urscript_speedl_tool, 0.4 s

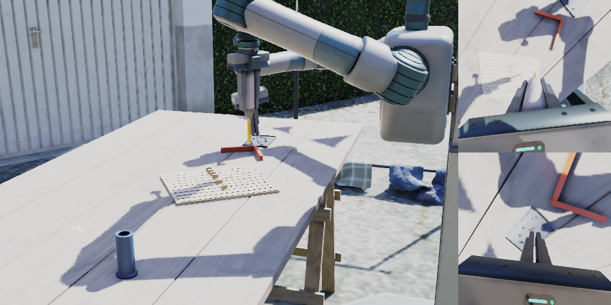R 87 570 2135, 12 97 20, -95 17 -27, 6. L 56 394 1794, 0 100 0, 86 0 51, 35. Base. Camera 618, 0 29 96, 100 2 0

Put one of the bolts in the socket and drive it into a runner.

speedl(in_tool([0.012, 0.010, 0.015, 0.04, -0.12, 1.43]), a=5) # right
rq_move(239) # right
speedl(in_tool([0.000, 0.000, 0.000, 0.00, 0.00, 0.00]), a=5) # left
rq_move(255) # left
set_base([0.000, 0.000, 0.000])
